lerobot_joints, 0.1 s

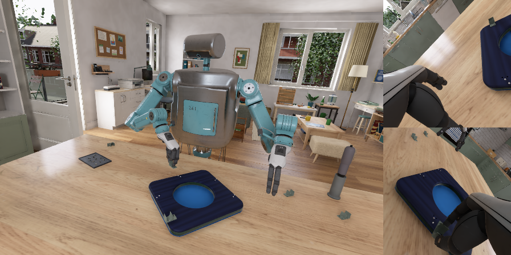R joints 40 26 -47 118 42 -79 5, 424 -40 83, -1 0 -100, 56 83 0, 8, tips 15 31 124, 15 64 125, 7 45 63. L joints 19 30 13 117 35 -93 -1, 480 373 123, -1 0 -100, -100 8 1, 96, tips 15 12 123, 21 -106 124, 4 -106 125. Torso joints 269. Base. Camera 1134 258 497, -91 -28 -30, -31 95 7
{"right_j1.pos": 39.8, "right_j2.pos": 25.9, "right_j3.pos": -47.2, "right_j4.pos": 118.4, "right_j5.pos": 41.9, "right_j6.pos": -78.5, "right_j7.pos": 4.5, "right_grip.pos": 9, "right_thumb_x.pos": 15.0, "right_thumb_y.pos": 30.9, "right_thumb_z.pos": 124.0, "right_index_x.pos": 15.4, "right_index_y.pos": 63.5, "right_index_z.pos": 124.8, "right_middle_x.pos": 6.9, "right_middle_y.pos": 45.0, "right_middle_z.pos": 62.7, "left_j1.pos": 19.2, "left_j2.pos": 29.8, "left_j3.pos": 13.1, "left_j4.pos": 117.3, "left_j5.pos": 35.4, "left_j6.pos": -93.5, "left_j7.pos": -0.6, "left_grip.pos": 100, "left_thumb_x.pos": 15.2, "left_thumb_y.pos": 12.0, "left_thumb_z.pos": 123.1, "left_index_x.pos": 21.2, "left_index_y.pos": -105.7, "left_index_z.pos": 124.2, "left_middle_x.pos": 4.1, "left_middle_y.pos": -106.2, "left_middle_z.pos": 125.3, "t1.pos": 269.4, "forward.pos": 0.0, "left.pos": 0.0, "turn_left.pos": 0.0}

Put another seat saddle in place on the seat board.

{"right_j1.pos": 39.6, "right_j2.pos": 20.6, "right_j3.pos": -49.2, "right_j4.pos": 114.8, "right_j5.pos": 32.7, "right_j6.pos": -79.1, "right_j7.pos": 11.4, "right_grip.pos": 0, "right_thumb_x.pos": 15.8, "right_thumb_y.pos": 37.9, "right_thumb_z.pos": 122.1, "right_index_x.pos": 16.3, "right_index_y.pos": 56.9, "right_index_z.pos": 122.9, "right_middle_x.pos": 6.9, "right_middle_y.pos": 44.7, "right_middle_z.pos": 63.3, "left_j1.pos": 19.2, "left_j2.pos": 30.4, "left_j3.pos": 13.9, "left_j4.pos": 116.2, "left_j5.pos": 36.1, "left_j6.pos": -92.6, "left_j7.pos": -1.8, "left_grip.pos": 100, "left_thumb_x.pos": 15.2, "left_thumb_y.pos": 12.0, "left_thumb_z.pos": 123.1, "left_index_x.pos": 21.2, "left_index_y.pos": -105.7, "left_index_z.pos": 124.2, "left_middle_x.pos": 4.1, "left_middle_y.pos": -106.2, "left_middle_z.pos": 125.3, "t1.pos": 269.3, "forward.pos": 0.0, "left.pos": 0.3, "turn_left.pos": 0.0}
